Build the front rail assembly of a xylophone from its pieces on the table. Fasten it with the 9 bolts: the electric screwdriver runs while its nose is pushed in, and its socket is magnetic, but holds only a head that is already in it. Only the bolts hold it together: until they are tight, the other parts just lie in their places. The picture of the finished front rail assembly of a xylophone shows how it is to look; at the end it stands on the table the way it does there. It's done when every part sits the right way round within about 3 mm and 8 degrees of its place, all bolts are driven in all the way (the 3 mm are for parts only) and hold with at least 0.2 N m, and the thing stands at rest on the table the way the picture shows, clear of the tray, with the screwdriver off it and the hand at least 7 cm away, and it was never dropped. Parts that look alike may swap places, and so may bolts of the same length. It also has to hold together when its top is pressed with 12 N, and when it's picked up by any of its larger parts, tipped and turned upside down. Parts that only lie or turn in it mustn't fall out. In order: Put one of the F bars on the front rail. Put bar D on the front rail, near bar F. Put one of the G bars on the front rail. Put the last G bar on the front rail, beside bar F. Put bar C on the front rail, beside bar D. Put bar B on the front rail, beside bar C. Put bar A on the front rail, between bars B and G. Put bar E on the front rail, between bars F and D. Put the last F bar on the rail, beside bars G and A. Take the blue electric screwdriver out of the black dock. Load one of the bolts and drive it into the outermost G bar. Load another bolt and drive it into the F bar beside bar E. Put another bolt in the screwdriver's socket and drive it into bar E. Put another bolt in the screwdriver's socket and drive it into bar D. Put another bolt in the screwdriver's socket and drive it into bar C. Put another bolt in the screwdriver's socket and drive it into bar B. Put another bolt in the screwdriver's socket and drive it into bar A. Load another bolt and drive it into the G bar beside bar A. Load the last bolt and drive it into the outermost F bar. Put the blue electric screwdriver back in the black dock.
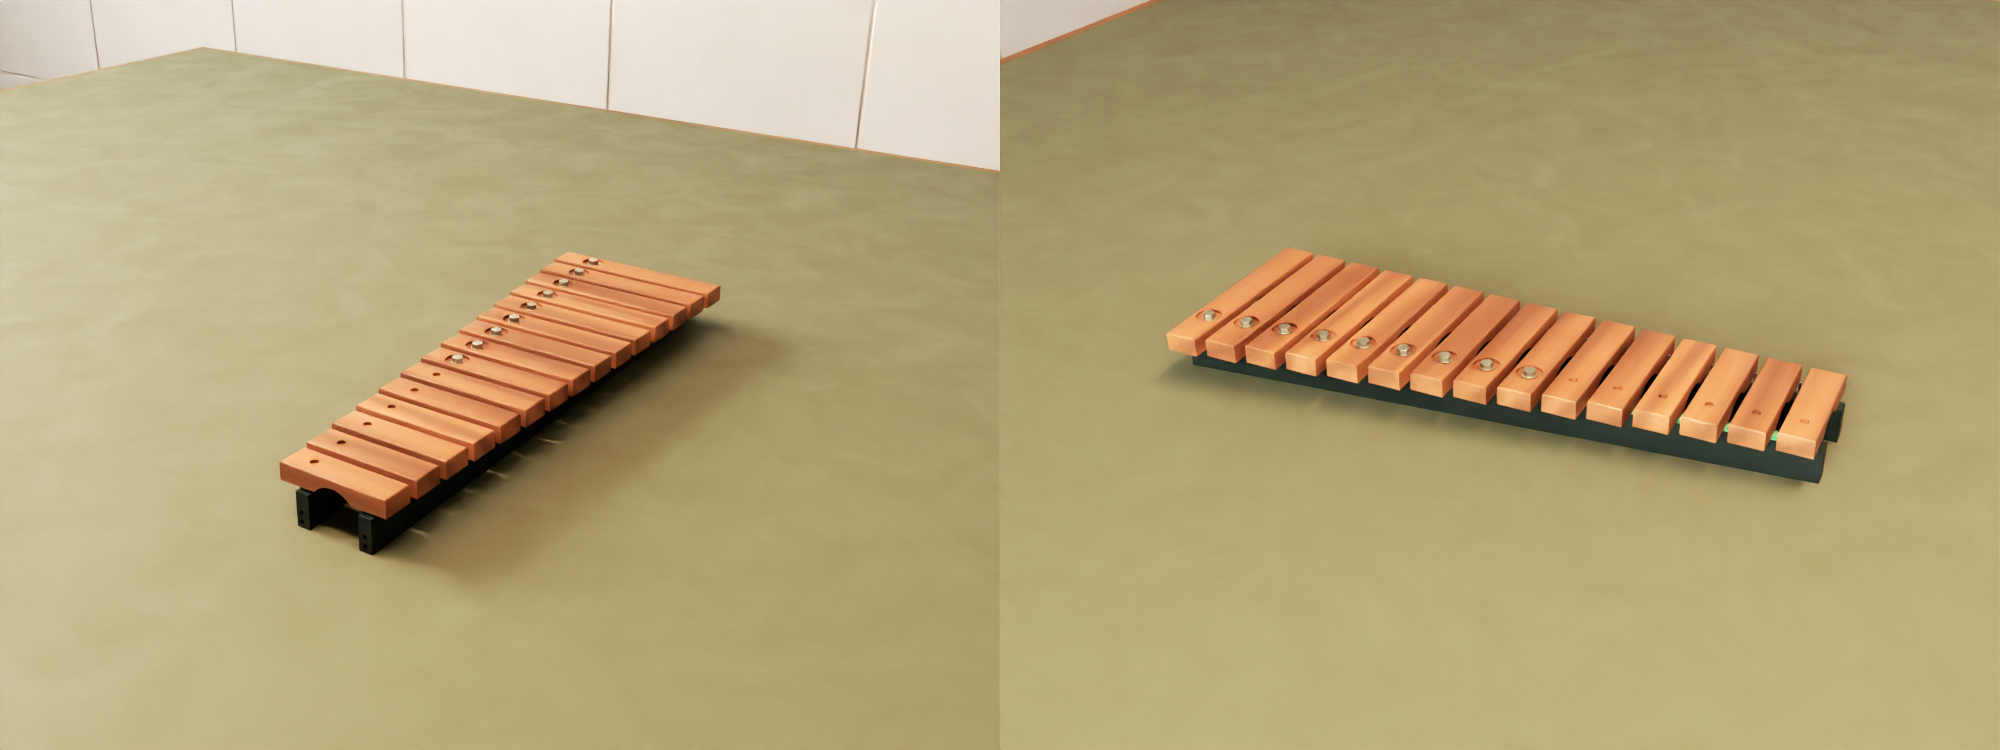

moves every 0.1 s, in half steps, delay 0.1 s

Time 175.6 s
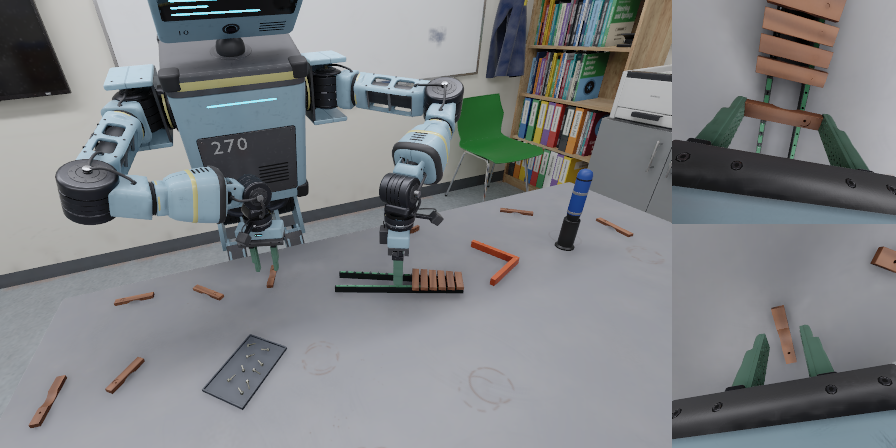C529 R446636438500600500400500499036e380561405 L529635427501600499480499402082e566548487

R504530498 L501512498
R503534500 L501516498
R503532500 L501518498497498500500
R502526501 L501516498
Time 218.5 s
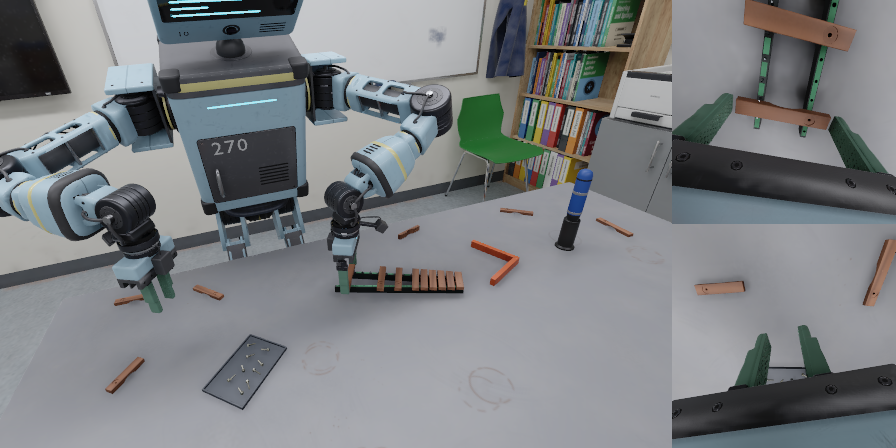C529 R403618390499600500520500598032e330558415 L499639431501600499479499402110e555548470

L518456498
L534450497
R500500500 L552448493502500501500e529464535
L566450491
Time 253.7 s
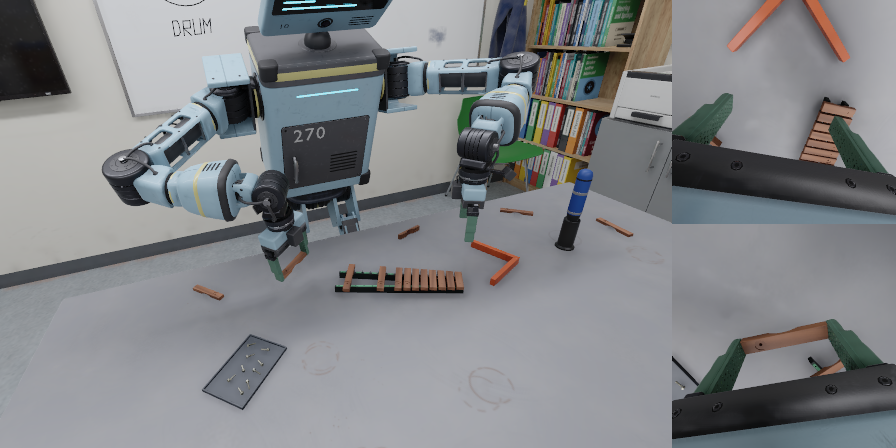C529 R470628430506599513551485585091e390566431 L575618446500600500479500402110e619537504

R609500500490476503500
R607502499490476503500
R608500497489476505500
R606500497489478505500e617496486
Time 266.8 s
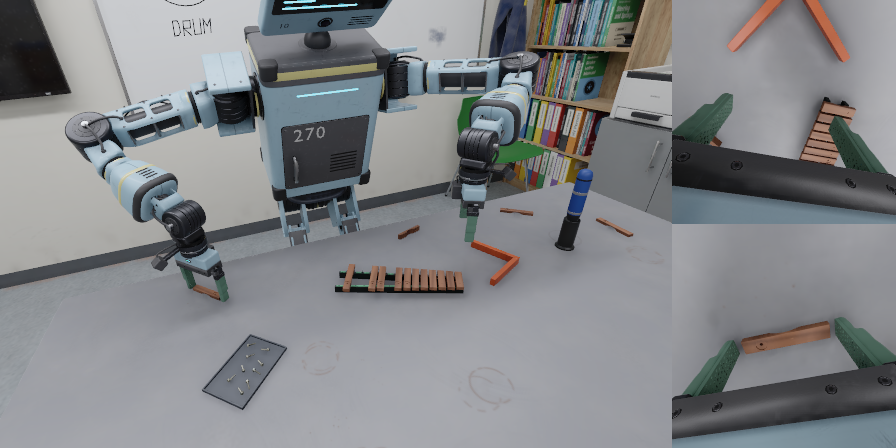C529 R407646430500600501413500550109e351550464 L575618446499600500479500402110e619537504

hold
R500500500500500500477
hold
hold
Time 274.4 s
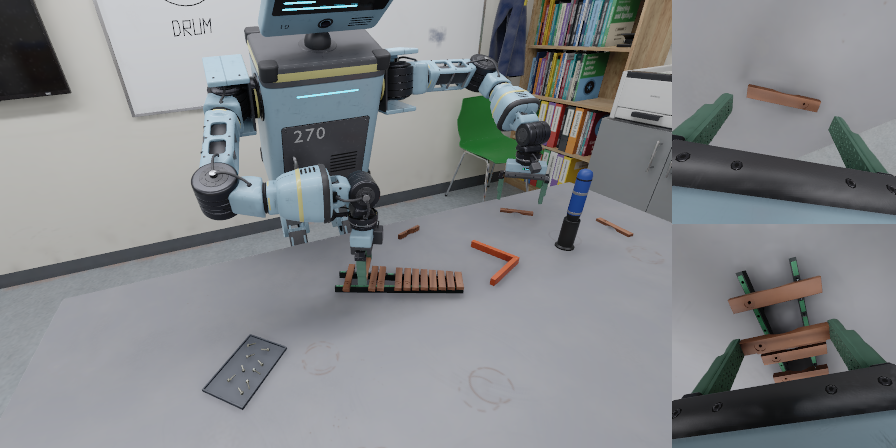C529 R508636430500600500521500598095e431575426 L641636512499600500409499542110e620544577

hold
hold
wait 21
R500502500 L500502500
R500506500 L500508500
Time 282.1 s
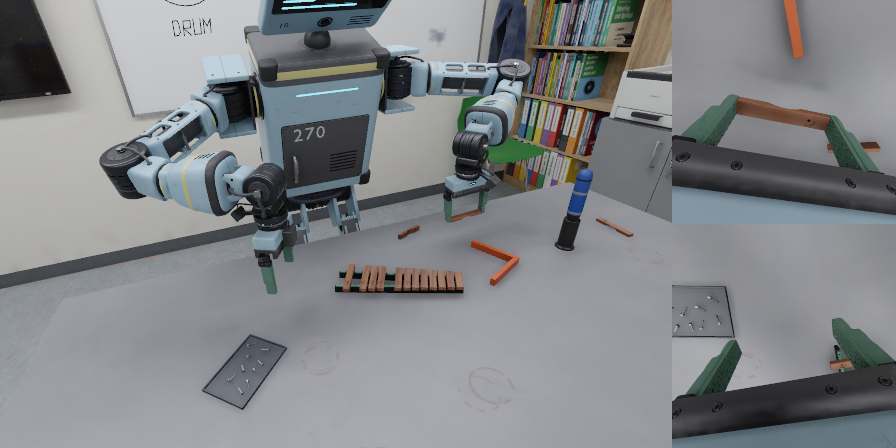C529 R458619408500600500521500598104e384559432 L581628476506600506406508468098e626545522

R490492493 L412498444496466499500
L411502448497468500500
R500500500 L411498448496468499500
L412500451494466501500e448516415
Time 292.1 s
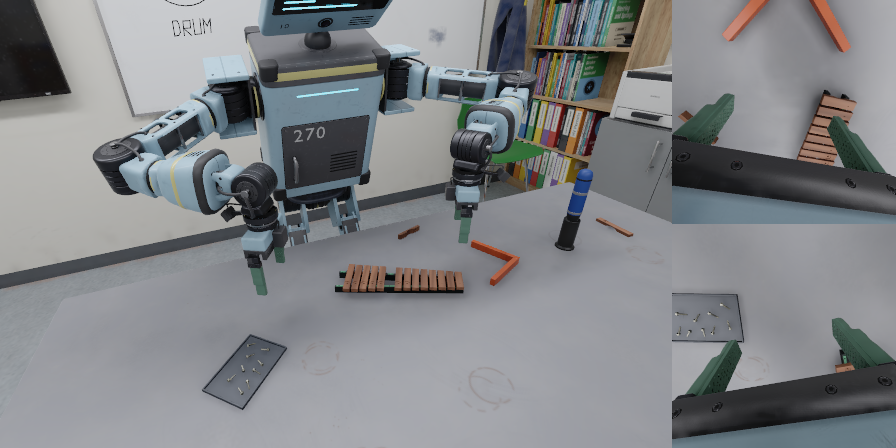C529 R456618407500600500521500598104e383558432 L574618445500600500479499402107e620547506

L510500503
hold
hold
hold
hold
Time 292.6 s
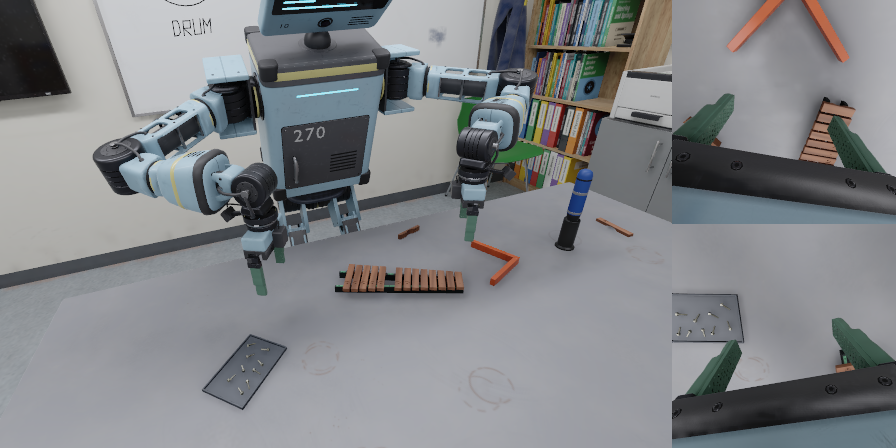C529 R456618407499600500521500598104e383558432 L575618446500600500479500402107e620547506

hold
B500504500
B500510500
B500515500
B500520500
B500525500
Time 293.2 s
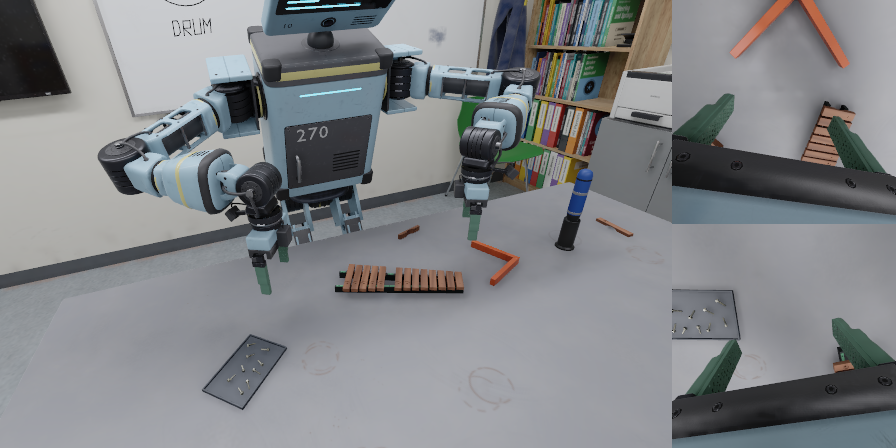C529 R460618409500600500521500598104e389558434 L579618447500600500479500402107e626547508

B500529500
B500531500
B500534500
B500535500
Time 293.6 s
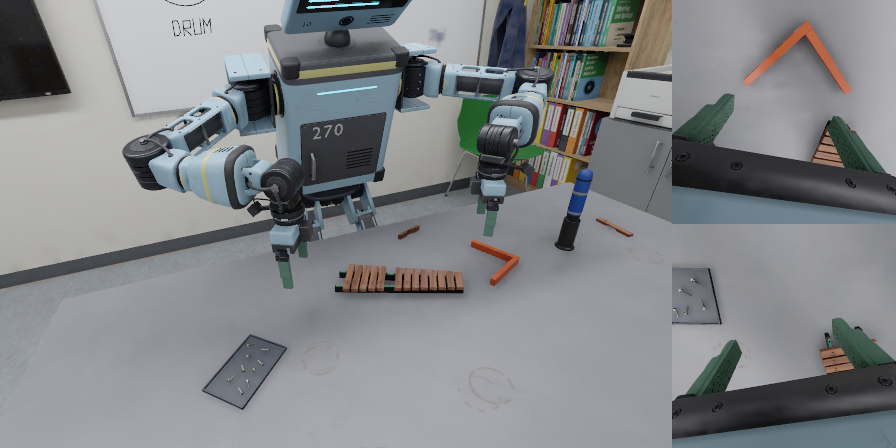C529 R473618413500600500521500598104e402558438 L592618451500600500479500402107e639547512

B500536500
B500536500
B500535500
B500533500
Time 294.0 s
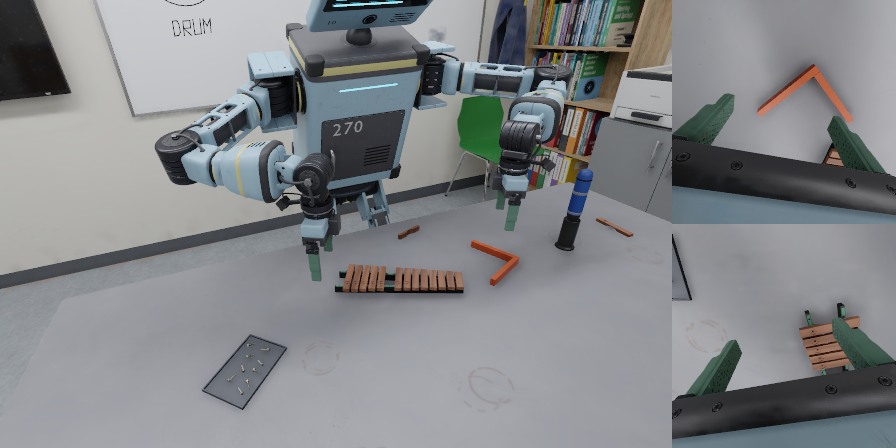C529 R488618417499600500521500598104e417558443 L607618456500600500479500402107e653547517

B500530500
B500526500
B500522500
B500518500
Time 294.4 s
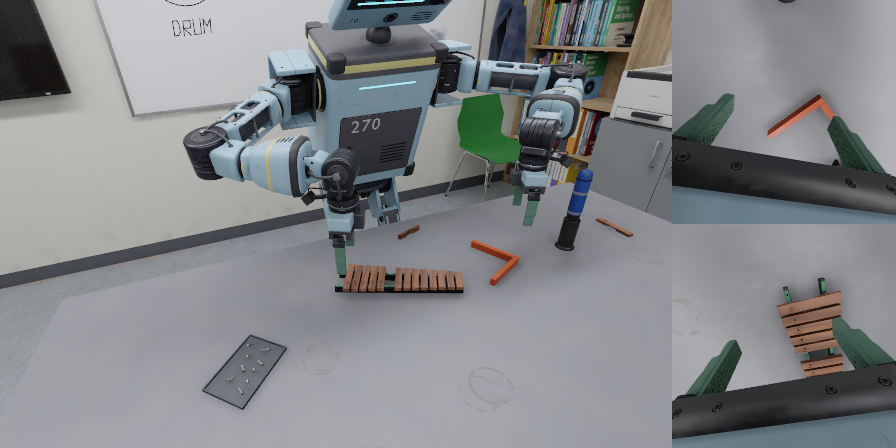C529 R500618421499600500521500598104e428558447 L619618460500600500479500402107e665547521

B500513500
B500507500
hold
hold
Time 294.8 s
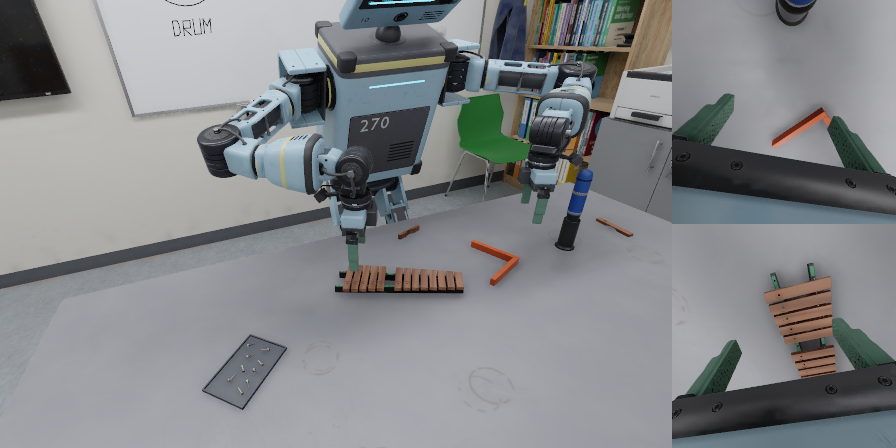C529 R505618423499600500521500598104e432558448 L623618462500600500479500402107e668547522

hold
hold
hold
hold
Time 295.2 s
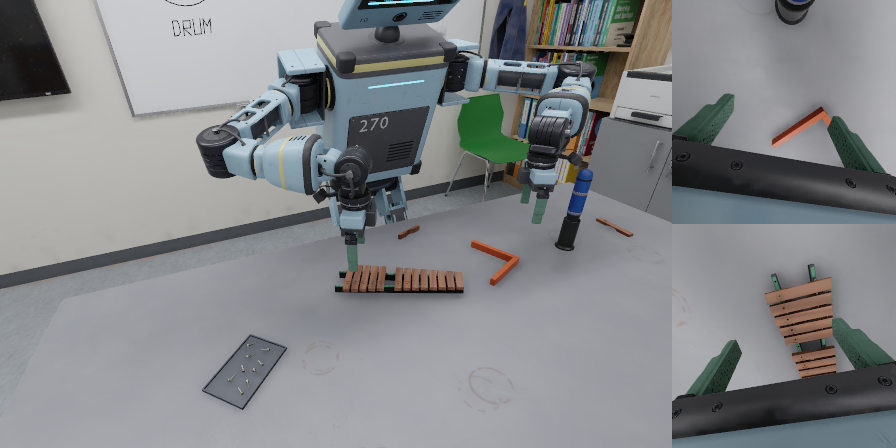C529 R504618423499600500521500598104e431558448 L623618461500600500479500402107e668547522

hold
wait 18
L494500501500504500500
L486500505500512500487
L473498510500524500500
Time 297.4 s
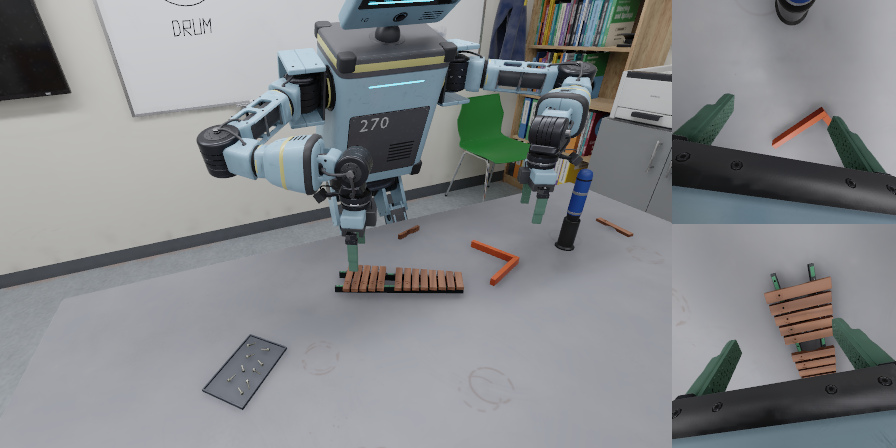C529 R504618423499600500521500598104e431558448 L622618462500600500477500403107e668547522

L459496515500534500475
L446496520500546500500
L434494524500558500464
L428494527500562500500e480496466
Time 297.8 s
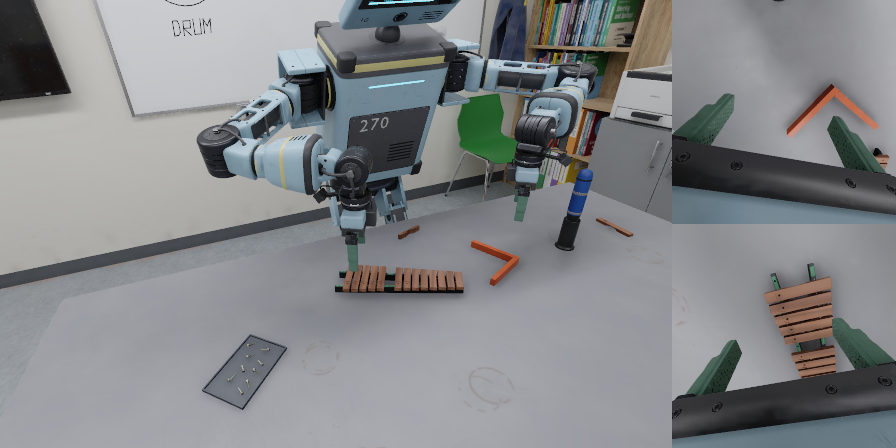C529 R504618423499600500521500598104e431558448 L612617465500600500450500414099e666547518

L430496526500558500467
L431498524500558500500
L428500527500560500485
L430500526501560498500
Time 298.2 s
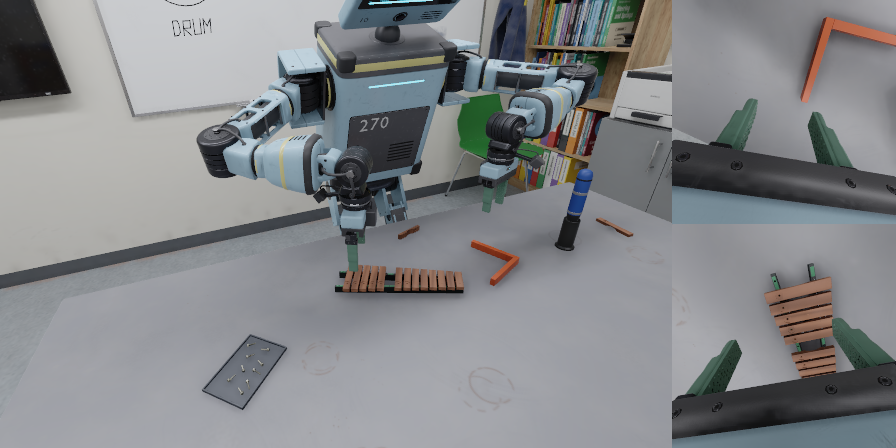C529 R504618423499600500521500598104e431558448 L597617471500600499417500445052e661548509

L431500524501560498488e464496451
L428500524502560501500
L424498527502562501500
L426502528500564500500
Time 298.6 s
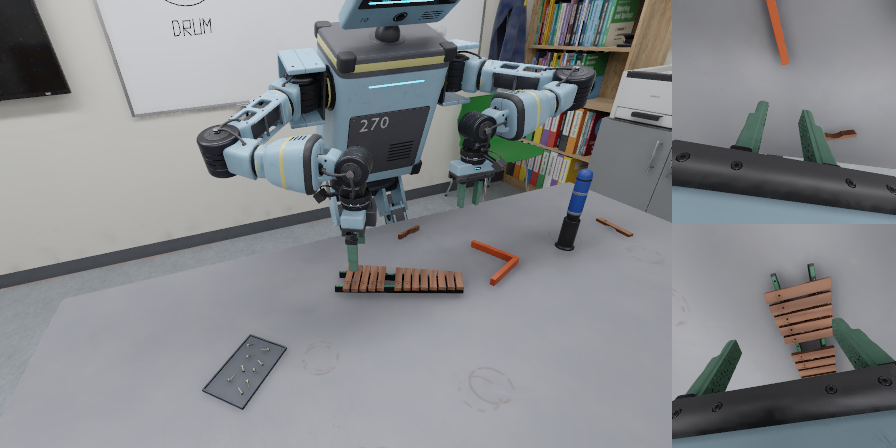C529 R504618423499600500521500598104e431558448 L581617476500600500401500488036e652548498

L430506526500562500500
L432512525500560500500e444504455
L432518525500562500500
L434524524502560501500
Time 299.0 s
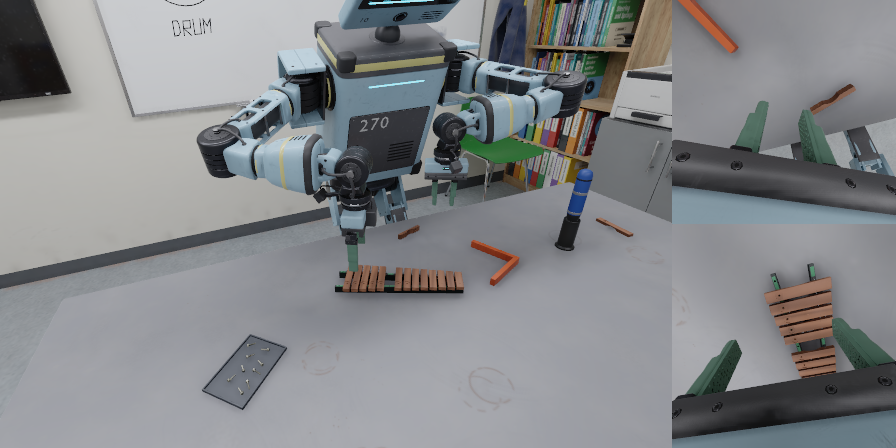C529 R504618423499600500521500598104e432558448 L566619482501600500406501534036e639549488

L435530525502558501500
L442534522500554500500
L448540521500548500500e442518475
L459540515499538502500
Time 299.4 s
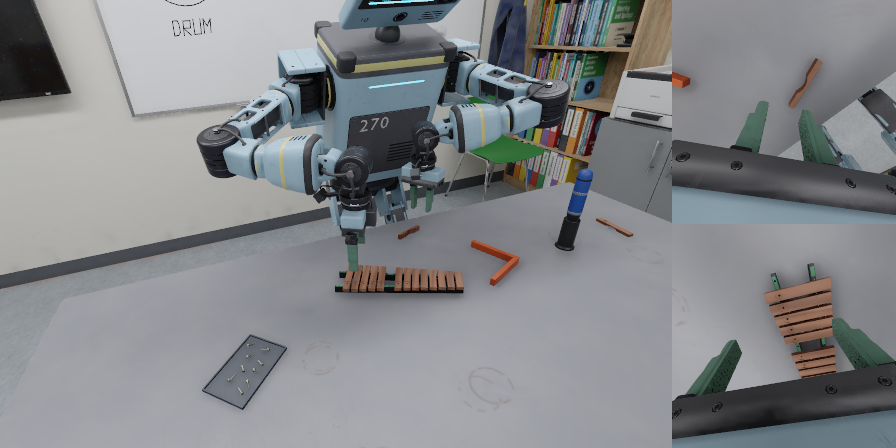C529 R504618423499600500521500598104e431558448 L552626487501600500429500570036e625554482

L474540508499524502500
L486534505500512500500
L496524502
L500514500
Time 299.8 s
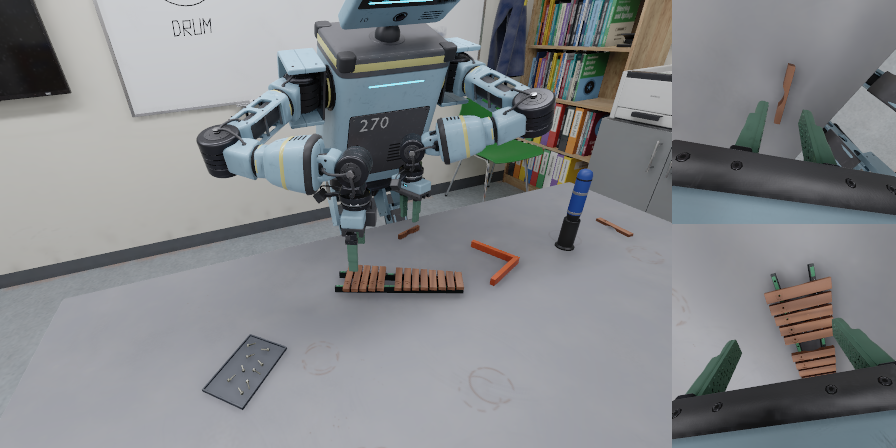C529 R504618423499600500521500598104e432558448 L547633489501600500442500581036e621558481

L501506498
hold
hold
hold
hold
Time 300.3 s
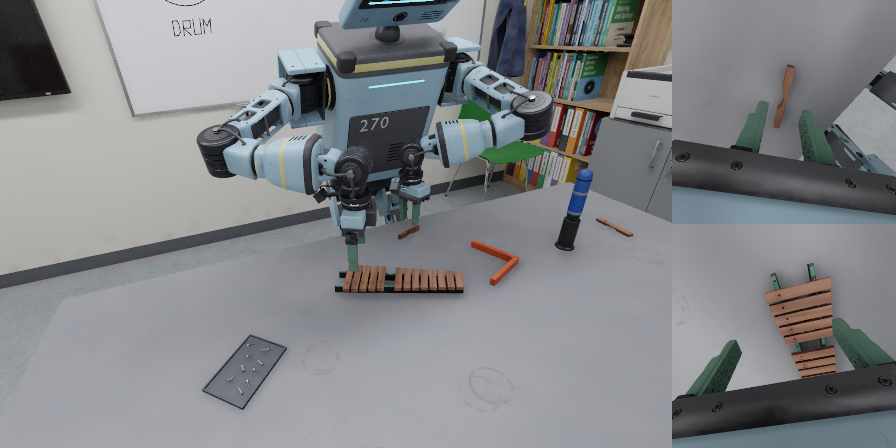C529 R504618423499600500521500598104e431558448 L547635488501600500441500581036e621558481

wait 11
L500506500
L500514500
L498524499
L498534499
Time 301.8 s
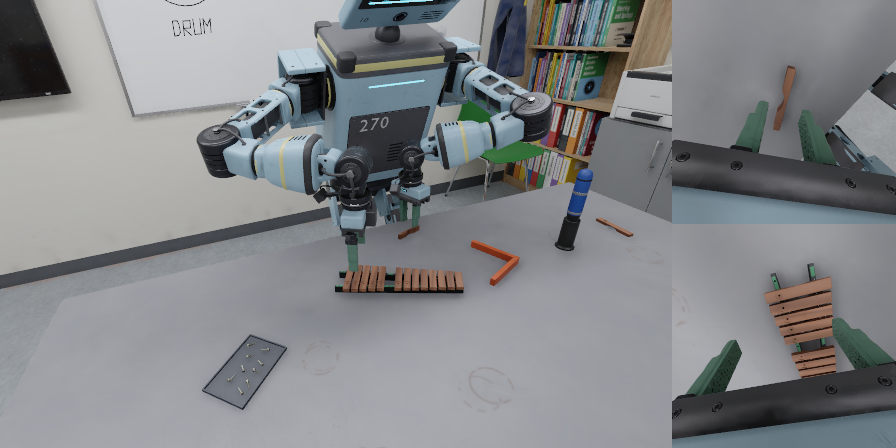C529 R504618423499600500521500598104e431558448 L547638488501600500441500581036e620560481

L500536500
L500532500
L500524500
L500514500502502501500
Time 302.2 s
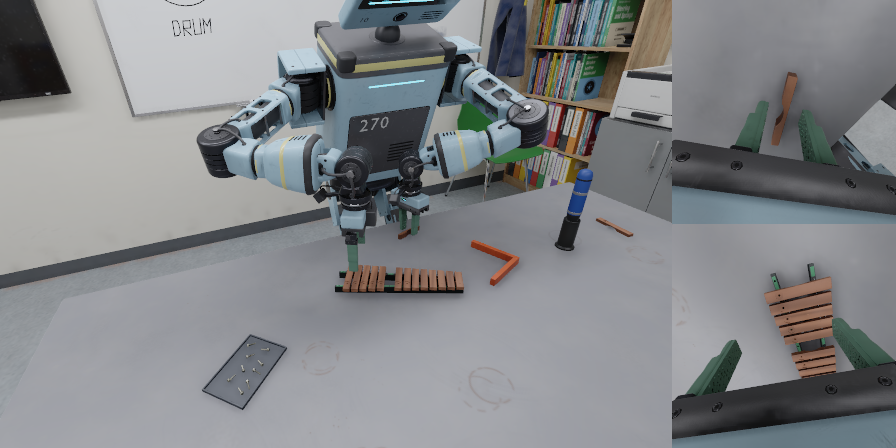C529 R504618423499600500521500598104e431558448 L547645488501600500441500581036e620565482

hold
L500502500500500500500
L500500500500498500464
hold
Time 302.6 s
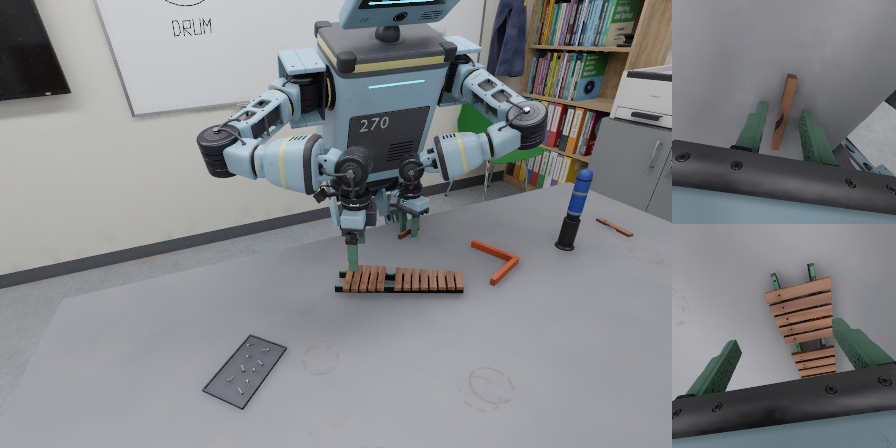C529 R504618423499600500521500598104e431558448 L547645488500600501442499581032e620565482

hold
hold
hold
hold
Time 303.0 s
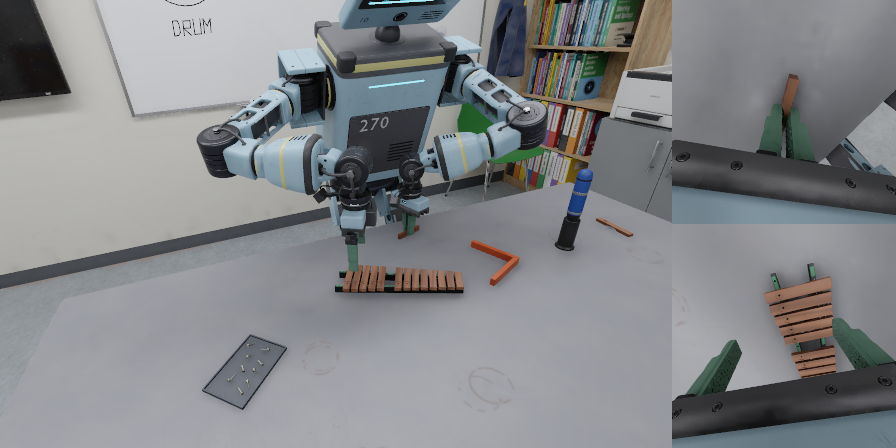C529 R504618423499600500521500598104e431558448 L547645488500600501441499581006e620565482

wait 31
R504498501501498498500 L500496500
R510494503501496496500 L500490500
R521488508501494491500 L501480496499498502500
R532482511502490487500 L504472491499494504500e516478499
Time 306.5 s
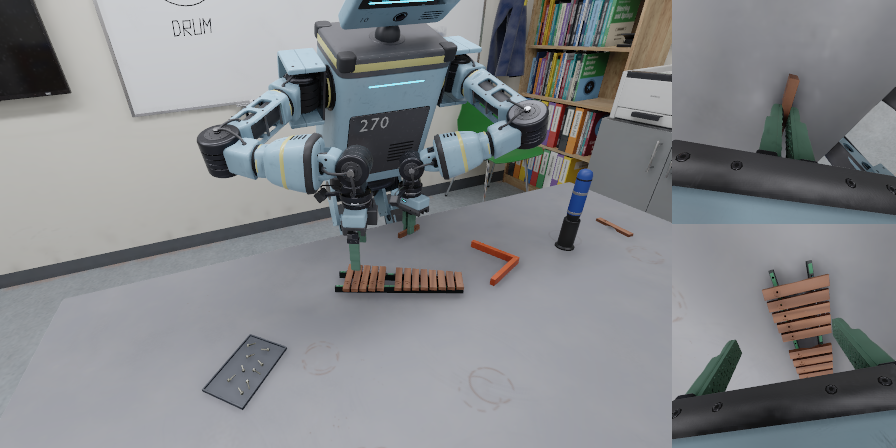C529 R506617424503600501518499598104e432558448 L547643488500600500441499581006e620564482

R547476514504486481500 L511460478498482513500
R557470517505482476500 L517452463498470520500
R566466521504478474500 L524450450497460528500
R571460524504478471503 L527450443497454532500
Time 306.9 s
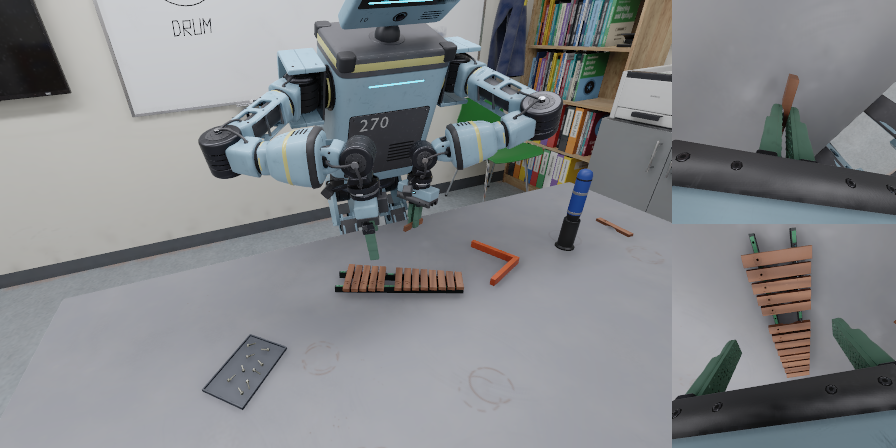C529 R518611427519598505504494600104e434558447 L551633480486599497426491567006e633559487

R573458526505478469500 L528452441500452534500
R571458524503478468495 L529452439503452537500
R568460522501478468500 L528452437506454539500e566494555
R565462520501482471500e517504493 L528452437509456539500
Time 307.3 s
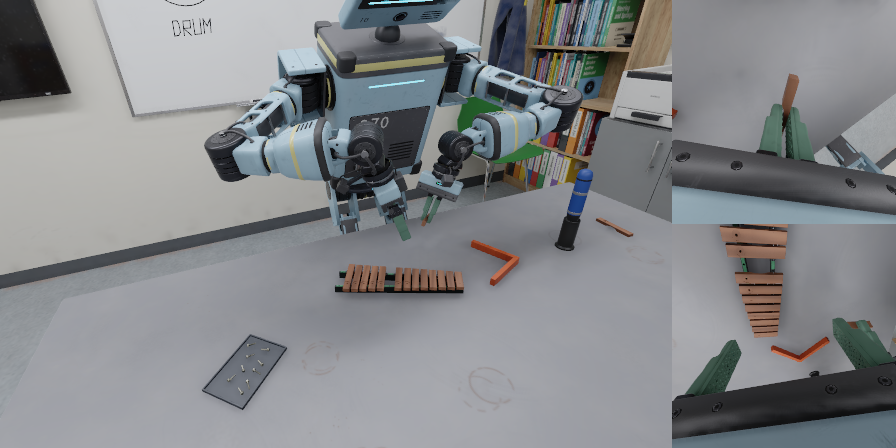C529 R534602433540591513486493599102e438560445 L557623467462592490413468537006e649558499

R563464518500482473500 L528450437511456540500
R565466520498482472500 L528448437513456539500
R560478519499486474500 L529450439516460539500
R554490517498490479500 L528450441518462540500
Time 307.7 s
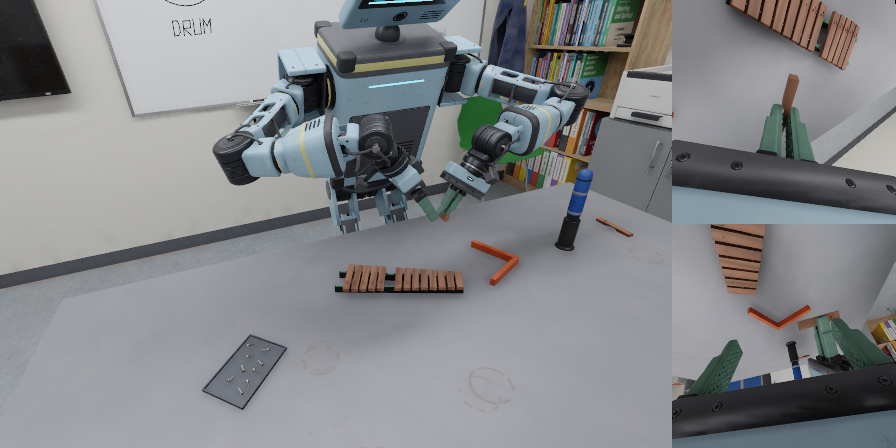C529 R547595437555582518472497596102e443563444 L563611454441579482419441504006e658559508

R545504516498492486500 L520460445517466537500
R537514514499496492500 L508474451515474533500
R527520510501498496500 L495492462511482523500
R520522507 L485508477506490512500
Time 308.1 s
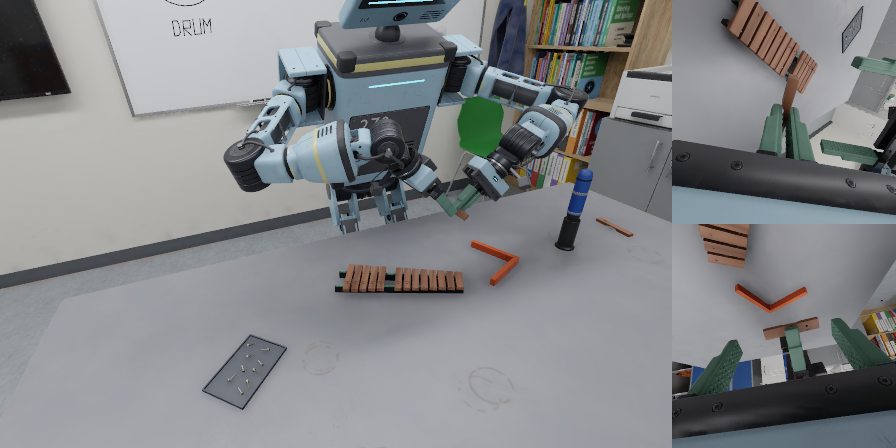C529 R556597440560577520468500595102e448567443 L566605443428565477437424481006e658563511

R513516502 L481512489
R509512501 L485512494
L491506499
hold
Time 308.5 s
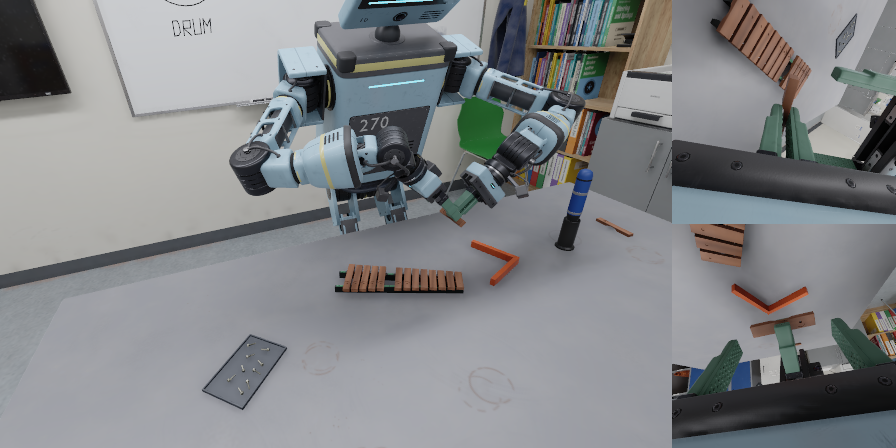C529 R558600441560577520468500595102e450568443 L562608441427564477439423480006e656565509

R500500500 L500500500
hold
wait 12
R502504501
R506510502498500499500
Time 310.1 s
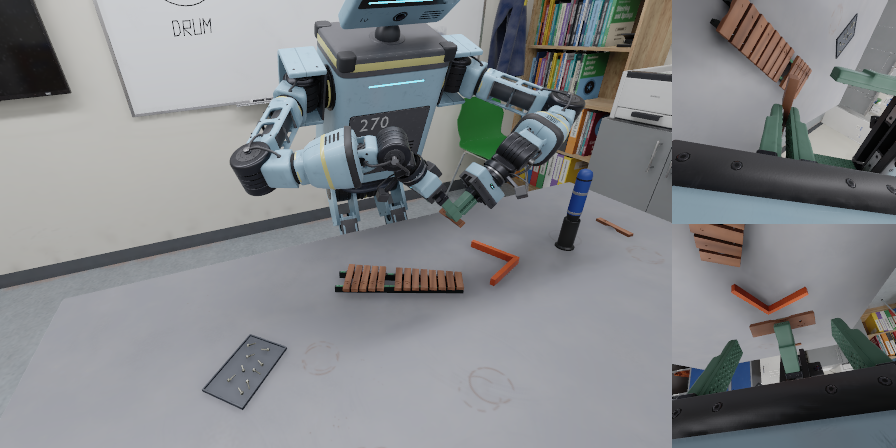C529 R558600441560577520468500595102e450568443 L562608441427564477439423480006e656565509

R513516502498502499500e507502497
R519522504498502499500
R519526504 L500500500
R519524504
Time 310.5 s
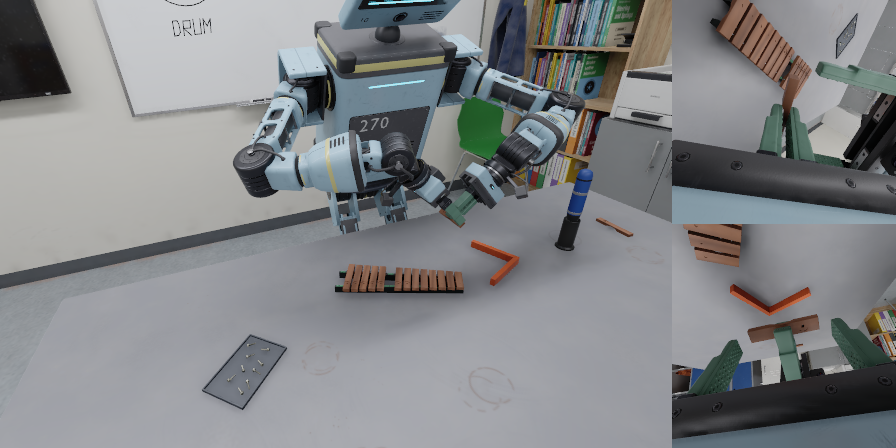C529 R562605441561577519469501595102e452570443 L562608441427564477439423480006e656565509

R515520503
R510514503
R506508502
hold
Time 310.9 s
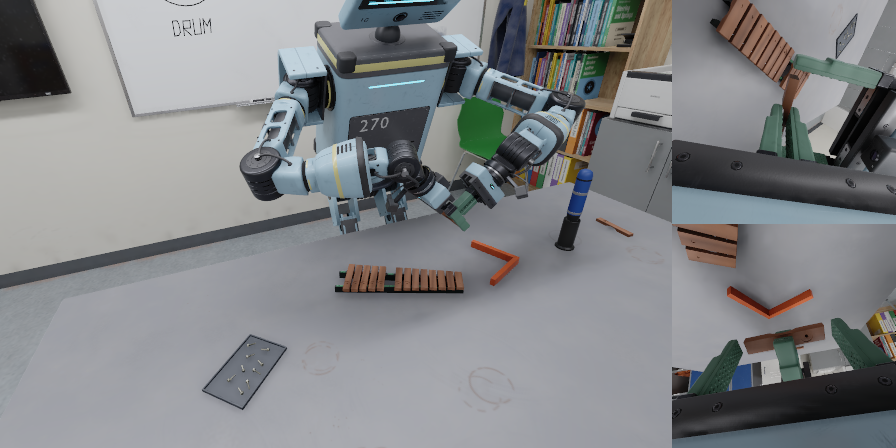C529 R564608442561577519469501595102e454572443 L562608441427564477439423480006e656565509

hold
R500498500500502500474
hold
R500500500
hold
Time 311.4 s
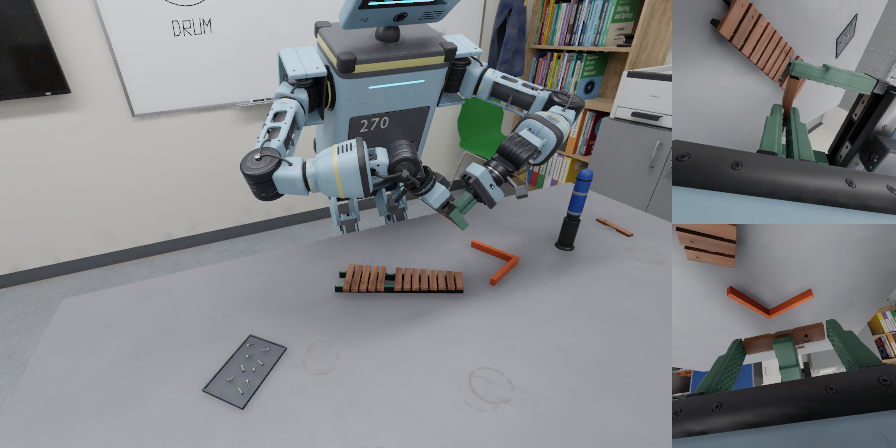C529 R564608442561577518470501595085e454572443 L562608441427564477439423480006e656565509

hold
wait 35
L500500500500500500520
Le501494498
hold
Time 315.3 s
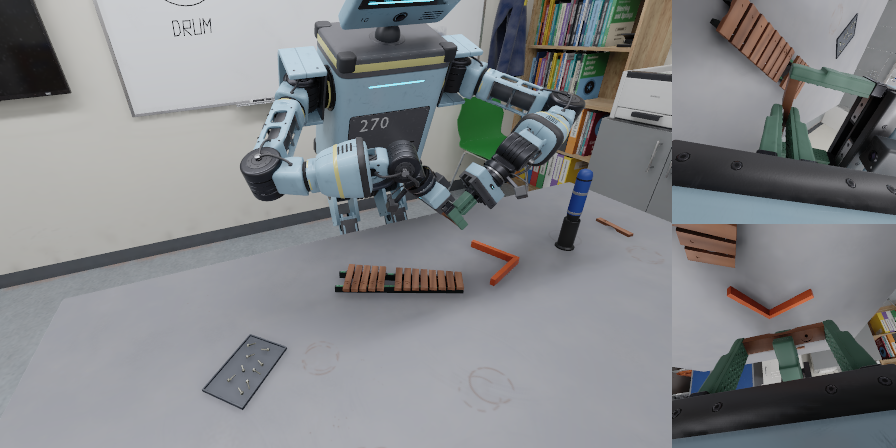C529 R564608442561577518470501595085e454572443 L562608441427564477439423480018e656564509

hold
R498502499 L502500501
R492506497 L506496502
R486512495497500498500 L514490508
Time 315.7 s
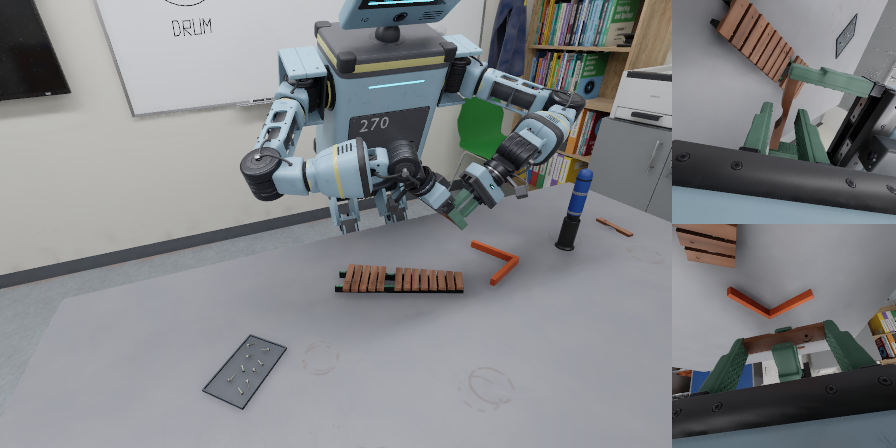C529 R564608442561577518470501595085e454572444 L563607442427564477439423480026e657564509

R480516493492500497500 L523484512498502499500
R477518488485504494500 L531482522495504496505
R477518484473508486500 L537486534495506494500
R480514483464508479500 L544496549494510488510
